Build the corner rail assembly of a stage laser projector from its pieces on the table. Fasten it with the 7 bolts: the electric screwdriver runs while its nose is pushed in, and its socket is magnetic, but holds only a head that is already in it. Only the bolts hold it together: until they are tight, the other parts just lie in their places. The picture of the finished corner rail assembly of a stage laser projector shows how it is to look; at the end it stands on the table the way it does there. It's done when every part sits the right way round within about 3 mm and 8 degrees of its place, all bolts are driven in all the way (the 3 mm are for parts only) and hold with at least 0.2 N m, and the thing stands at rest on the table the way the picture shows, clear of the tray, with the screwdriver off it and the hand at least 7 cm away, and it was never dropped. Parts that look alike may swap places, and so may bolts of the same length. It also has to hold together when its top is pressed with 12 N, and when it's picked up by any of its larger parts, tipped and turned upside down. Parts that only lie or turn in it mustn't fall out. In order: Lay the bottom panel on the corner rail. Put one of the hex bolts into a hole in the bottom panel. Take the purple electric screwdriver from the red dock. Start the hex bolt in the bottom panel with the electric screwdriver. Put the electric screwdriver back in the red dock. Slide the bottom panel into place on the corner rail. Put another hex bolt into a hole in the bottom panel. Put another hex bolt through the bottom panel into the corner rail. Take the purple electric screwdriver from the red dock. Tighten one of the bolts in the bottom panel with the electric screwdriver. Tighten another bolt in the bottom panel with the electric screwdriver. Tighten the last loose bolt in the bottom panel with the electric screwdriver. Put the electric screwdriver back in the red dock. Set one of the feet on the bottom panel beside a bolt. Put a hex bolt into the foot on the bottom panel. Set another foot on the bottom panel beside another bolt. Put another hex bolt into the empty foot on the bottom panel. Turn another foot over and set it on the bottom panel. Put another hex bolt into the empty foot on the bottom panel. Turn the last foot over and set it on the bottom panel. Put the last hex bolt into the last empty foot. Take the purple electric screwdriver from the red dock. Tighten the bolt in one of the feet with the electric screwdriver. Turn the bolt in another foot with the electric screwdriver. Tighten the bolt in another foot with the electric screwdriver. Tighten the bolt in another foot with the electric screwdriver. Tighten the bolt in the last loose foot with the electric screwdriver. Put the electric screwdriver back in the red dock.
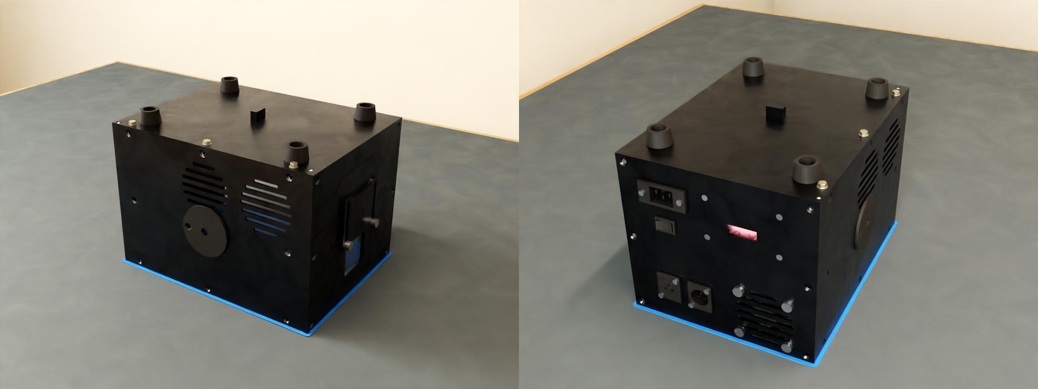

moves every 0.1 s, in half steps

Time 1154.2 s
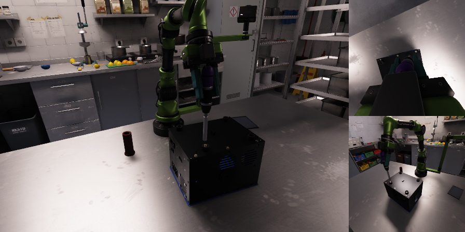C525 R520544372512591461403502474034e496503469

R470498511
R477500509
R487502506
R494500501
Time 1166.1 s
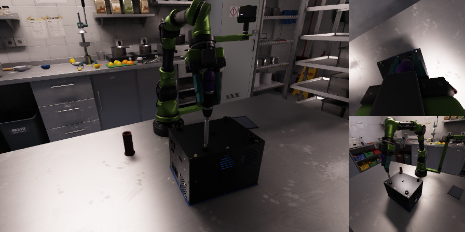C525 R522547372509591460401502483034e497503469

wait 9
R500500500
R500502500
hold
R500500500
R500500500
hold
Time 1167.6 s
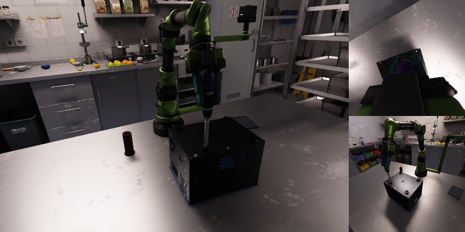C525 R522548371509591460401502483034e497503469

hold
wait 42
R497498499
hold
hold
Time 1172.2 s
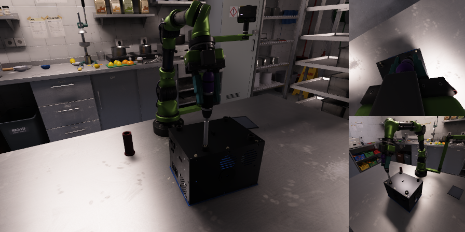C525 R521548371509591460401502483034e497503469

hold
hold
hold
hold
hold
hold
hold
hold
hold
hold
hold
hold
hold
hold
hold
hold
hold
hold
hold
hold
hold
hold
hold
hold
hold
hold
hold
hold
hold
hold
hold
hold
hold
hold
hold
hold
hold
hold
hold
hold
hold
hold
hold
hold
hold
hold
hold
hold
hold
R503498501
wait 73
R500500500500498500500
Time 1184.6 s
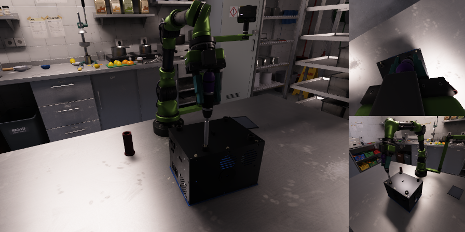C525 R522548371509591460401502483034e497503469

hold
hold
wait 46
R500498500501498502500
hold
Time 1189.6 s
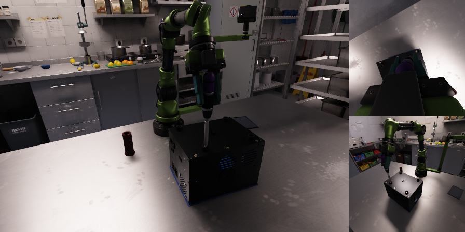C525 R522548371509591460402502482034e497503469

R500500500498498501500
hold
R500498500500500500500
hold
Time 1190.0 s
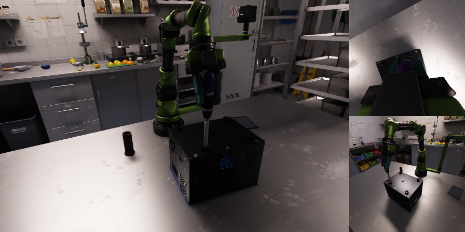C525 R522548371509591460402502481034e497503469

hold
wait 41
R501500502
hold
hold
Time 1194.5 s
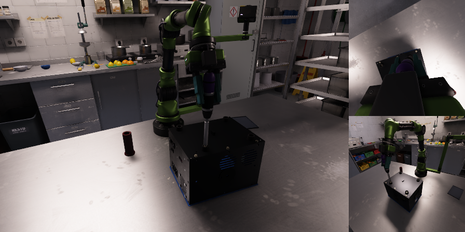C525 R522548371509591460402502481034e497503469

hold
hold
hold
hold
hold
hold
R500498500
hold
hold
hold
hold
hold
hold
hold
hold
hold
hold
hold
hold
hold
hold
hold
hold
hold
hold
hold
hold
hold
R500496500
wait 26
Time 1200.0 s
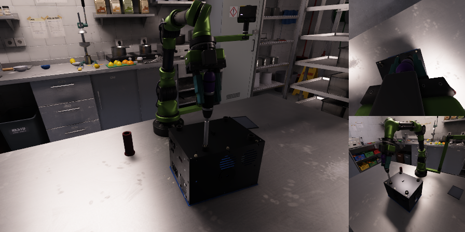C525 R522548371509591460402502481034e497503469

R500502500
R500506500
hold
hold
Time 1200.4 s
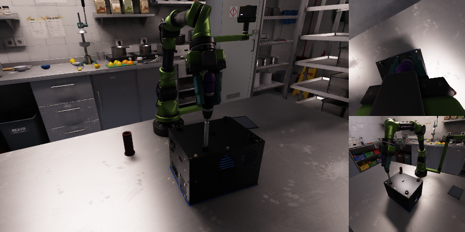C525 R522549371509591460402502481034e497503469

R500502500
hold
hold
hold
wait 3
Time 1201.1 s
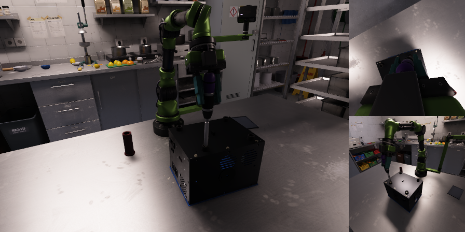C525 R522549371509591460402502481034e497503469

hold
hold
hold
hold
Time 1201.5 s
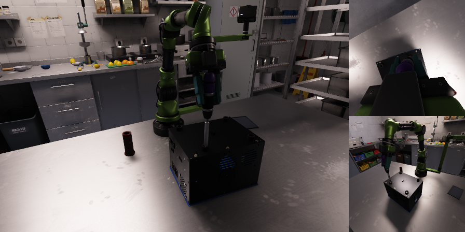C525 R522549371509591460402502481034e497503469

hold
hold
hold
hold
hold
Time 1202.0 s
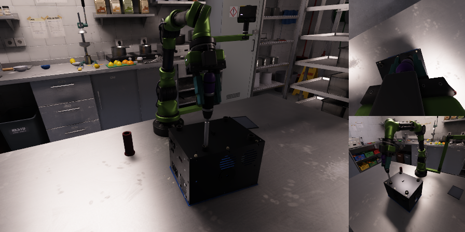C525 R522549371509591460402502481034e497503469

hold
hold
hold
hold
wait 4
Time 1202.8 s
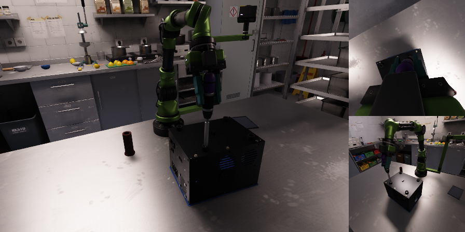C525 R522549371509591460402502481034e497503469

hold
hold
hold
hold
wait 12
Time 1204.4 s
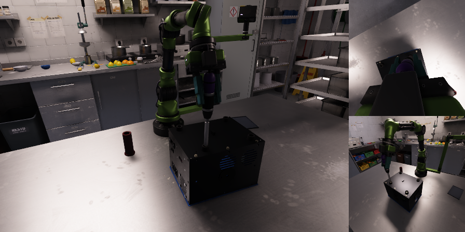C525 R522549371509591460402502481034e497503469

hold
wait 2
R498502501
hold
hold
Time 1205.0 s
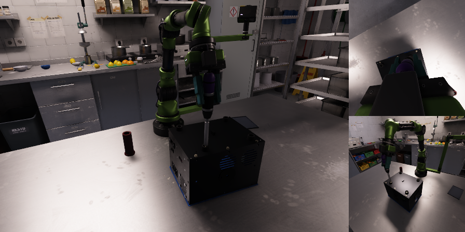C525 R522549372509591460402502481034e497503469

R499500498
hold
hold
hold
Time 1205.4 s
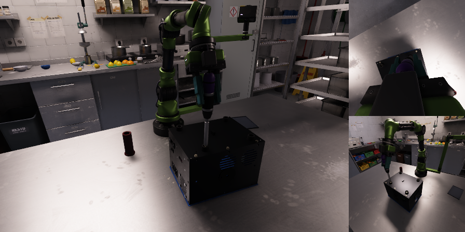C525 R522549371509591460402502481034e497503469

hold
hold
hold
hold
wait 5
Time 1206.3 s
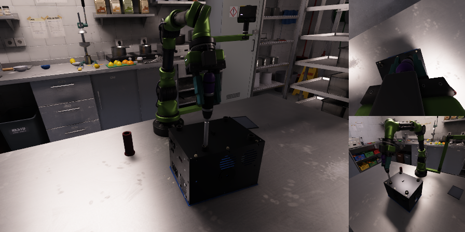C525 R522549371509591460402502481034e497503469

hold
hold
hold
hold
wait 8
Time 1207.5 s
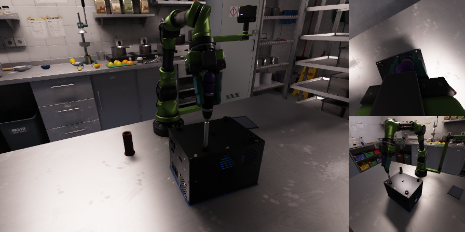C525 R522549371509591460402502481034e497503469

hold
hold
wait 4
R498498501
R498496501
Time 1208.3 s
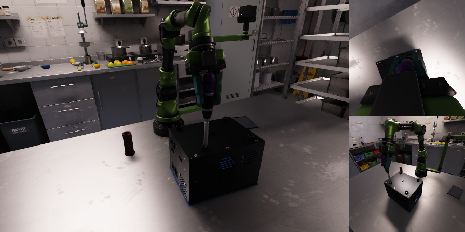C525 R522549372509591460402502481034e497503469

hold
hold
R500496500
hold
hold
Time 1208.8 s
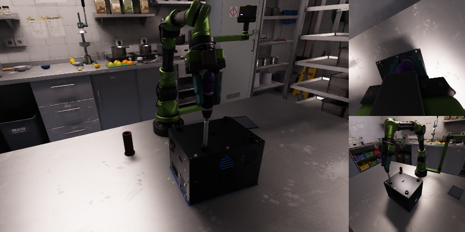C525 R522548372509591460402502481034e497503469

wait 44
R500498500
R500496500
R500492500
R498488501
R495488503500502500500
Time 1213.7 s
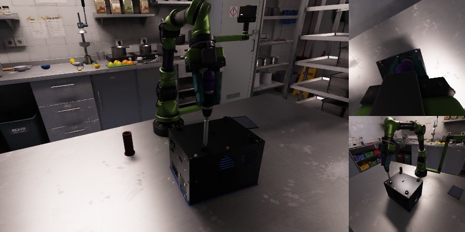C525 R522547372509591460402502481034e497503469

R489488505500504500500
R484488508500506500500
R478492511499508498500
R477496512499510498500
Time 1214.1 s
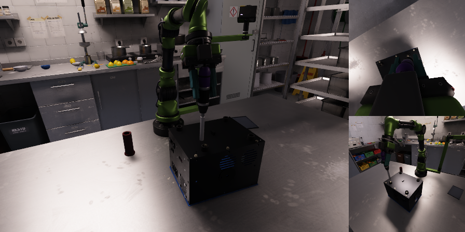C525 R518545373508591460401502486034e496502471

R481498511502510499500
R488498507502508499500
R493500504
R497500502
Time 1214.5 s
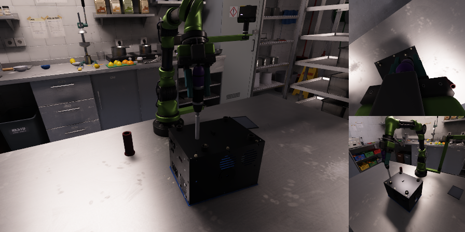C525 R515545374506591460400503491034e495502473

hold
hold
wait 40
R504498500
R512500497
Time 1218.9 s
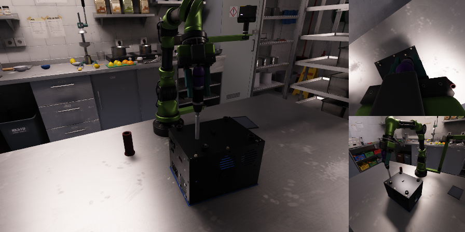C525 R516545375506591460400503491034e495502473

R525504494
R534506494
R534506494
R531506493
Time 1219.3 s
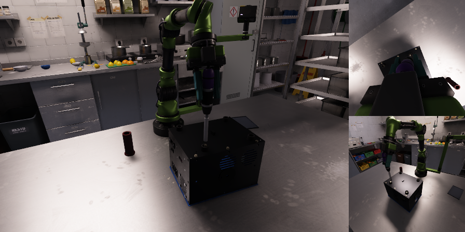C525 R522547373506591460400503491034e497503470

R519508496
R508510498
R502508499
R500506500
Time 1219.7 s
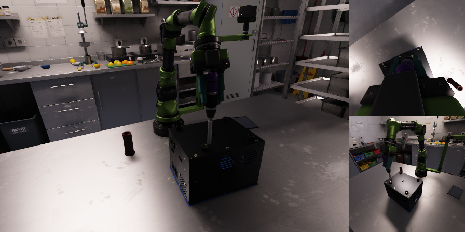C525 R524549373506591460400503491034e498503469

hold
hold
R497498499
hold
R497498499
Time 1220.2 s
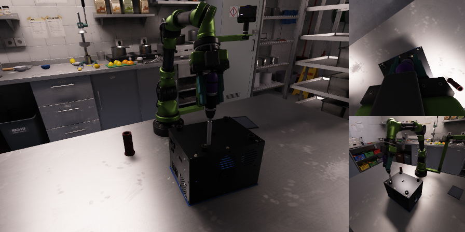C525 R524549373506591460400503491034e498503469

hold
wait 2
R497498499
hold
hold
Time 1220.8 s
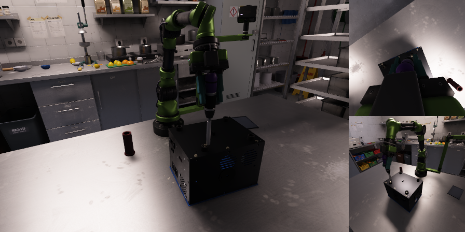C525 R523549372506591460400503491034e498503469

R499500498
hold
hold
R498498501
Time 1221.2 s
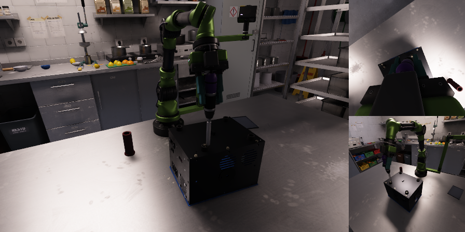C525 R523549372506591460400503491034e498503469

hold
hold
hold
hold
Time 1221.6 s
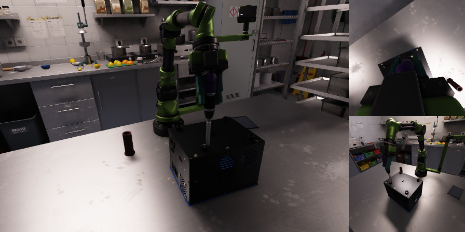C525 R523549372506591460400503491034e497503469

hold
hold
hold
hold
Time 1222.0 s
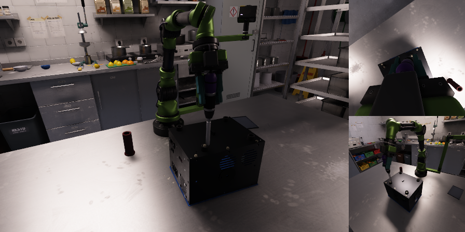C525 R523549372506591460400503491034e497503469

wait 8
R503496501
R503492501
R503490501
R504486502
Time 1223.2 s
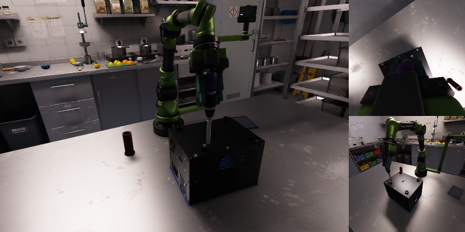C525 R523548372506591460400503491034e498503469

R505486501
R510486501
R512490500
R510492501498500501500
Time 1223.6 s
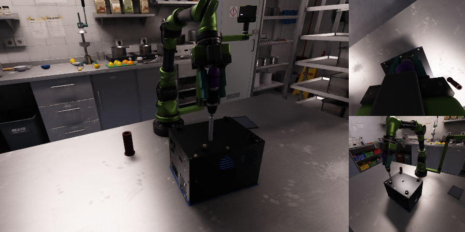C525 R525545373506591460400503491034e498503469

R508496502
hold
hold
R500498500
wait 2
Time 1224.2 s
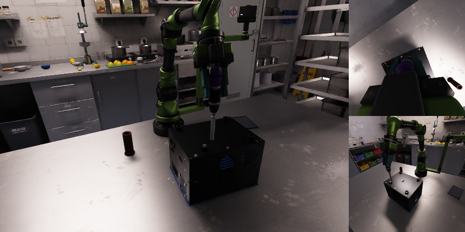C525 R526545373506591459400502491034e498503469

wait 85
R497500499500498500500
R489502497500494500500
R478504495500486500500
R475506494500482500500
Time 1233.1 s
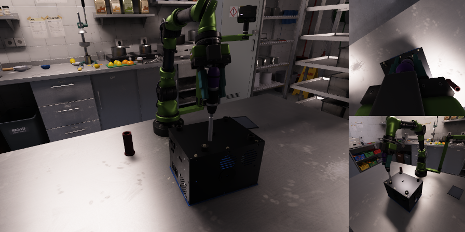C525 R525545372507591460401502488034e498503469

R479508496500484500500
R487506498500490500500
R495504499
hold
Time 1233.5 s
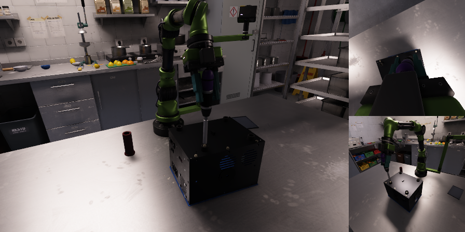C525 R521547371511591460402503478034e496503469

hold
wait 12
R500500500
R500502500
hold
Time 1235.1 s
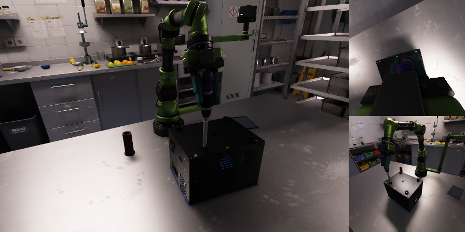C525 R521548371511591461402502478034e496503469

R500502500
hold
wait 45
R501500502
R503500501
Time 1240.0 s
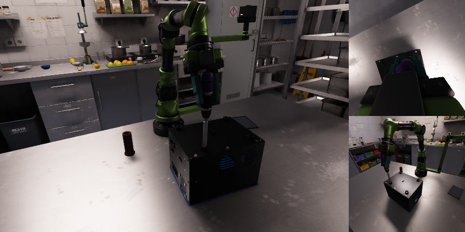C525 R521548371511591461402502478034e496503469

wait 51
R498498501
hold
hold
hold
hold
hold
hold
hold
hold
hold
hold
hold
hold
hold
hold
hold
hold
hold
hold
hold
hold
hold
hold
hold
hold
hold
hold
hold
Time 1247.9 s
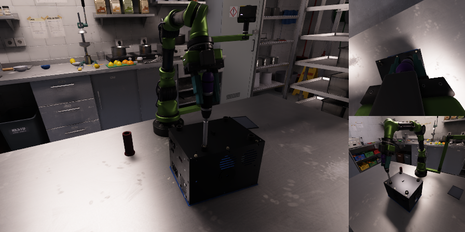C525 R521548371511591461402502478034e496503469

R500502500
R500506500
R500506500
R500502500
hold
R500500500
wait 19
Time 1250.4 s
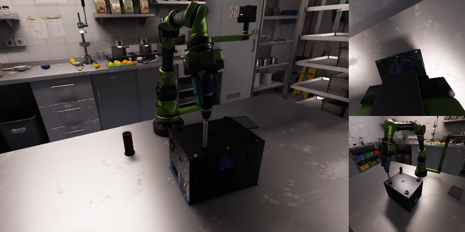C525 R521549371511591460402502478034e496503469

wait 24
R500502500
R501504502
R501508502
R500510500
hold
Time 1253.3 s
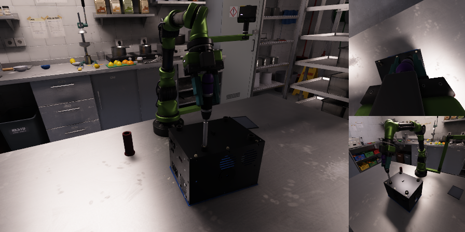C525 R521549372511591460402502478034e496503469

R500508500502500499500
hold
hold
hold
